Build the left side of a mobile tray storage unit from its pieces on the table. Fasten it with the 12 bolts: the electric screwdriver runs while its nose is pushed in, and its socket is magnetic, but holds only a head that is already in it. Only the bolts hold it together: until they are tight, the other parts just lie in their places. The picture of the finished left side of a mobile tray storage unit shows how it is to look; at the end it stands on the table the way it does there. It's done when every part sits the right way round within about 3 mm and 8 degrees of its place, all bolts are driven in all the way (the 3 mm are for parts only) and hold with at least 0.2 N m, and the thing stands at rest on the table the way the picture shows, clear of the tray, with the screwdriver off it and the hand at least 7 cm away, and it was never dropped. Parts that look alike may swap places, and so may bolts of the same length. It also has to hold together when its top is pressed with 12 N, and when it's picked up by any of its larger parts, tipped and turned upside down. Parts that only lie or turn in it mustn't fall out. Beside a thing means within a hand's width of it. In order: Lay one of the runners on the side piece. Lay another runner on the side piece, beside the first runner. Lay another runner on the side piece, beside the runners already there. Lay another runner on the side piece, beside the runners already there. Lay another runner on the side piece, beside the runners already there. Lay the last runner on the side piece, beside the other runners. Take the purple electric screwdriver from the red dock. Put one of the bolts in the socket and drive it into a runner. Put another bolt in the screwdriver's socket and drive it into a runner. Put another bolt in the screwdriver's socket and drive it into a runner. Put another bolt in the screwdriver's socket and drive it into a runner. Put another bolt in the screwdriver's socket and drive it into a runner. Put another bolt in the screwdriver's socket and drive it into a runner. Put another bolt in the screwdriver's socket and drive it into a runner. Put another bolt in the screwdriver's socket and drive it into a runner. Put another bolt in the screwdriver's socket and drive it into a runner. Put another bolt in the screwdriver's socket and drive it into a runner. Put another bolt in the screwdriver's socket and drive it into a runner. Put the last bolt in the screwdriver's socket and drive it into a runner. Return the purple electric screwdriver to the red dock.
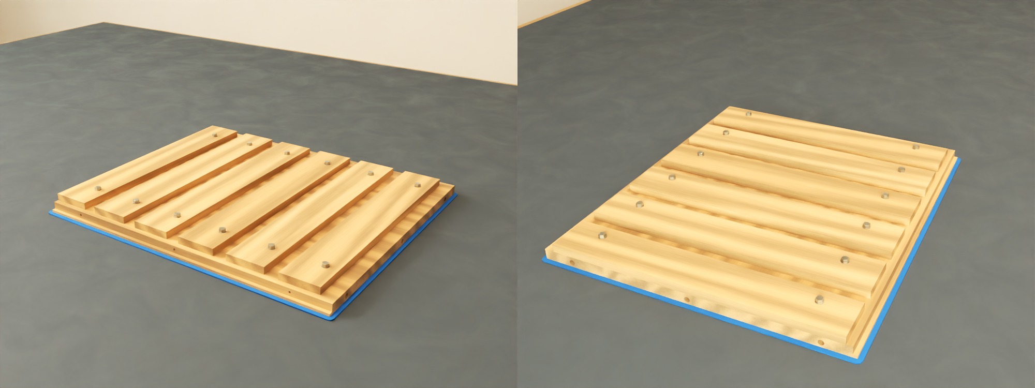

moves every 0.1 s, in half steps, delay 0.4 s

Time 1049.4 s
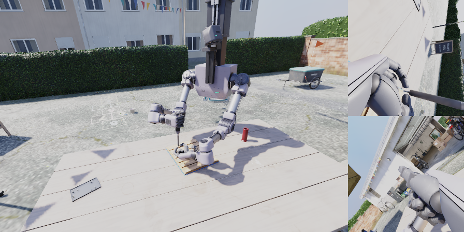C524 R513601469596497527527494404000t565595580i521535564m505532559r489530556l473540569e501630546 L497653465464485592574435518003t515467608i522440609m505457574r489460565l473463559e581634492

R496506507500506502500 L520508486484496508500
R494514517500510502500 L516512494472496514500
R491522527500516500500 L510516500458492521500
R488528532500520500500 L503514505448490526500
R484536539500526500500 L502514509443490529500
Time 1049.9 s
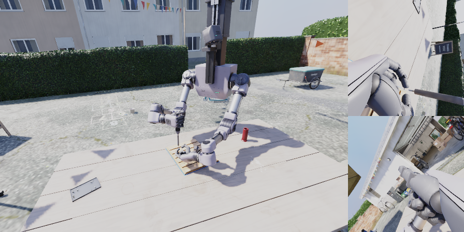C524 R512602469597497526525494403000t565595580i521535564m505532559r489530556l473540569e501631547 L500655462463489592575438523003t515467608i522440609m505457574r489460566l473463559e584635491

R482542547500530500500 L501514513443490529500
R479546551500532500500 L499514512441488531500
R482546549500530500500 L501518515443488531500
R484544539498526500500 L501518513441488531500
R489538530498518500500 L503520513441490531500
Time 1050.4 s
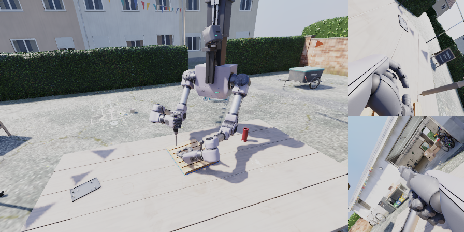C524 R509610478600497505505494400000t565595580i521535564m505532559r489530556l473540569e504642563 L502660463455521587583474549003t515467608i522440609m505457574r489460566l473463559e590643501

R493532521500512500500 L503518515441490531500
R495528513500508500500 L501518515443490529500
R496522507 L501518513450490527500
R497516503500502500500 L502516511457492523500
R500512500 L501512506470494515500
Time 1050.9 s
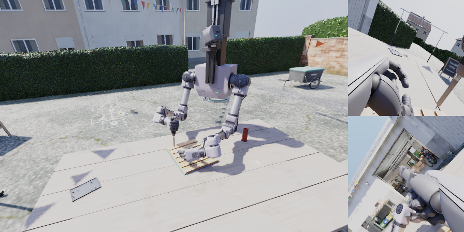C524 R506621487599497485485494401000t565595580i521535564m505532559r489530556l473540569e506650582 L501665466438546563578527557003t515467608i522440609m505457574r489460566l473463559e596649515

R500508500 L501508504481496510500
R500504500501500502500 L500504502
hold
R500498500
hold
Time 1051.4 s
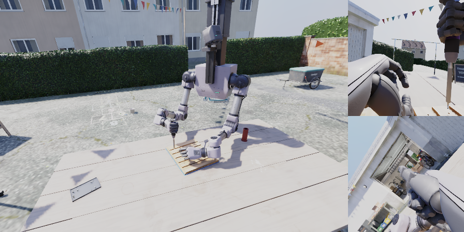C524 R505625488598496483483494402000t565595580i521535564m505532559r489530556l473540569e507651585 L501669467425552541566558547003t515467608i522440609m505457574r489460566l473463559e600652523

hold
hold
hold
hold
hold
hold
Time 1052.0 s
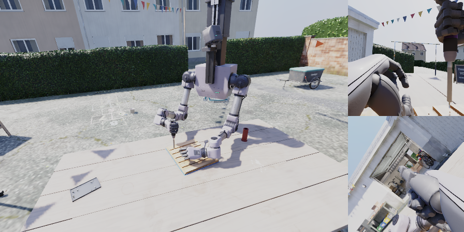C524 R505625488598497483483495402000t565595580i521535564m505532559r489530556l473540569e507651586 L501669467425551541566558547003t515467608i522440609m505457574r489460566l473463559e600652523

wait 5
R500500500
R500506500
R500512502
R500510502
R500506500
